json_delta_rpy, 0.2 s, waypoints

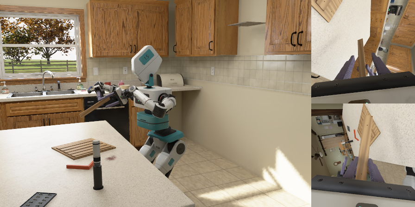R 435 -163 252, 35 83 -43, -48 -23 -84, 37. L 458 -45 265, 56 -74 -37, 48 -7 88, 62. Base. Camera 1419 1852 594, -60 -78 -16, -79 61 -1

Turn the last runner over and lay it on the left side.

{"right": {"position": {"x": -7.3, "y": 28.2, "z": 25.8}, "rotation": {"roll": 10.8, "pitch": 0.9, "yaw": -0.9}, "grip": 0.00}, "left": {"position": {"x": 1.2, "y": -11.2, "z": 3.5}, "rotation": {"roll": -4.3, "pitch": 1.4, "yaw": 0.2}}}
